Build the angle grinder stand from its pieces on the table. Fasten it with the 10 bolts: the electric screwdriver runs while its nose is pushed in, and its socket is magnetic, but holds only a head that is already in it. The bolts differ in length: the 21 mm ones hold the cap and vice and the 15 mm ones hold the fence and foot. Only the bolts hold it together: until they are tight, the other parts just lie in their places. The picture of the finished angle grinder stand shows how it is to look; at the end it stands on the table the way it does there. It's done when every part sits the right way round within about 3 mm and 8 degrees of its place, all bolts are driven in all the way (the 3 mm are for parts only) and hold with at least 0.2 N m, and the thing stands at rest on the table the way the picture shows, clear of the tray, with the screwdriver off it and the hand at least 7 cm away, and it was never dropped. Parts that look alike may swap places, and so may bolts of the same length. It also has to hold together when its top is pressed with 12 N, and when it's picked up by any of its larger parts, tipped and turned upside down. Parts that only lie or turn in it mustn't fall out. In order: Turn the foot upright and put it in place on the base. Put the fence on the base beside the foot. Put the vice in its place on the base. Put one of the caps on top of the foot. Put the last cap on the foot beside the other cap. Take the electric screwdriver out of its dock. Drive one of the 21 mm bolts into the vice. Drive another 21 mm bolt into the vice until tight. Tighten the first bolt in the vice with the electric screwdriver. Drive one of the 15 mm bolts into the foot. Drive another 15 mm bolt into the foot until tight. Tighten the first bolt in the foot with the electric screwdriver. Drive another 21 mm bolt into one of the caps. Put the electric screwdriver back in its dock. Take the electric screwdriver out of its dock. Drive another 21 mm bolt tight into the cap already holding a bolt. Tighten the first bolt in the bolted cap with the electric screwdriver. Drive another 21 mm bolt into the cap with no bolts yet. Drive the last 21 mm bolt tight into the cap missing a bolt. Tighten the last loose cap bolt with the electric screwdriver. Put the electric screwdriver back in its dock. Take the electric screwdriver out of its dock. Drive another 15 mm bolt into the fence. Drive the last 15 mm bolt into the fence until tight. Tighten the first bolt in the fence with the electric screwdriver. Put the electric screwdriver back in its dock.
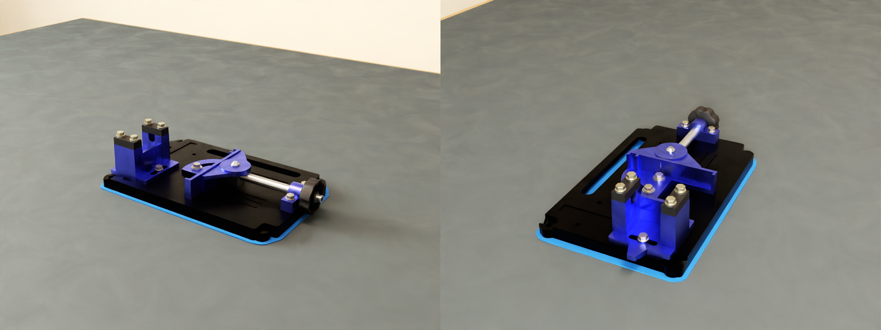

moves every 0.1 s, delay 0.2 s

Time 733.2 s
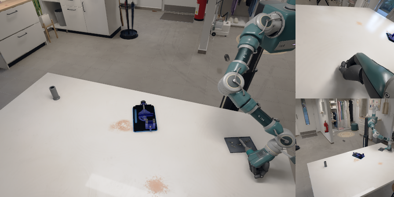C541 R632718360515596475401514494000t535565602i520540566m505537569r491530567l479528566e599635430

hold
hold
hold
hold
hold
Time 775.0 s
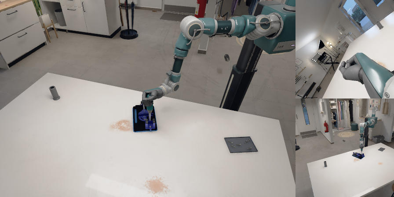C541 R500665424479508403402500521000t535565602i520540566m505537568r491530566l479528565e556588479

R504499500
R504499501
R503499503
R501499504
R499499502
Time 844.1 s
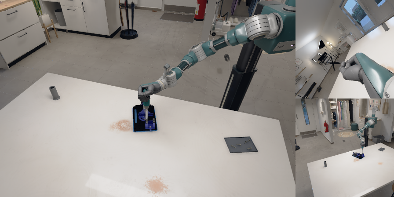C541 R496651417479509403402500521000t535565602i520540565m505537568r491530566l479528565e583645522

hold
R502500500l499513483
R502500500m501505488r498510486
R502501500e497497499
hold
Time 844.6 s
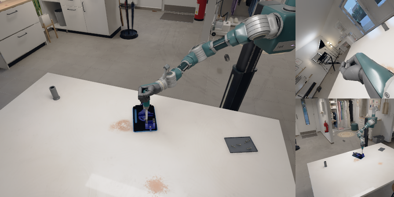C541 R496651417479509403402500521000t535565602i520540565m505537568r491530566l479529565e583646522

R501501499
hold
Rm500505487
R501499501
hold
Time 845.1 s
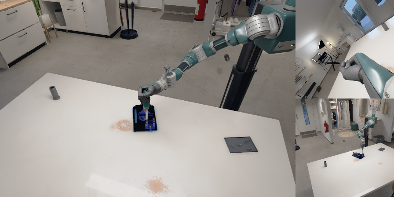C541 R496652417480509403402500521000t535565602i520540565m506537568r491530566l479529565e582645522

hold
Rm499505487
hold
Rl498512483
Rr499511486
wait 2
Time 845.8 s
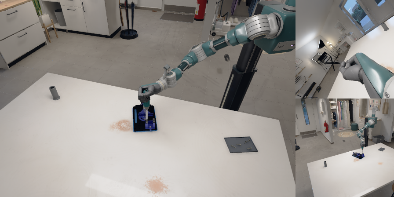C541 R496652417479509403402500521000t535565602i520540565m505537568r491530566l479528565e583645522

hold
hold
Rl499513483
hold
hold
Rm500505487
Ri500506492
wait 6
R502499500
R502498500
R501497500
R501497499
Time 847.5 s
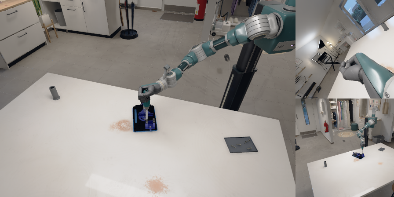C541 R496652417479509403402500521000t535565602i520540565m505537568r491530566l479529565e583645522

hold
R502499499
R502500499
R502501499
R501501499
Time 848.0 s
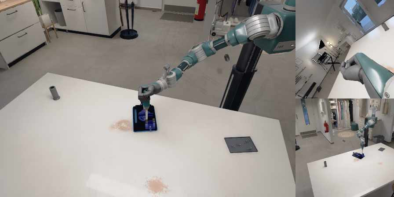C541 R496652417479509403402500521000t535565602i520540565m505537568r491530566l479529565e583646522

hold
R501501500
hold
R501499500
R501499500m500505488
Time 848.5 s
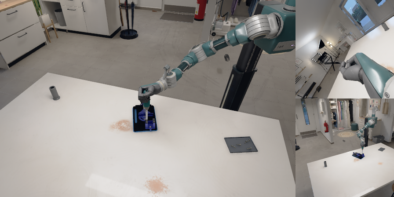C541 R496652417480509403402500521000t535565602i520540565m505537568r491530566l479529565e583645522

hold
hold
hold
R502499500
hold
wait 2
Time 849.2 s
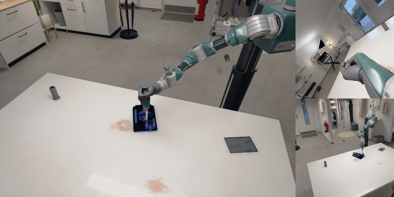C541 R496652417479509403402500521000t535565602i520540565m506537568r491530566l479529565e583645522

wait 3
R502498500
R501498500
R501498499
hold
R502500499m500505487
R502501500501500499500
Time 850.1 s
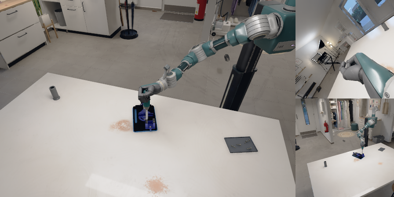C541 R496652417479509403402500521000t535565602i520540565m506537568r491530566l479529565e583646522

hold
R501502500
R501502499
R501499500
hold
